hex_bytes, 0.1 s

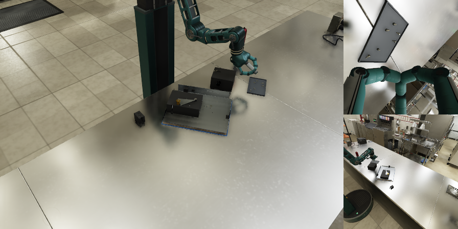R 437 826 1173, 74 65 -15, 63 -76 -17, 0, tips 0 -8 135, 7 4 134, -8 4 135. Base. Camera 932, 0 69 72, 100 0 0

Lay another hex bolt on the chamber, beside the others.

8037F87BF7D3769987FFF800800800800800800800800800800800800
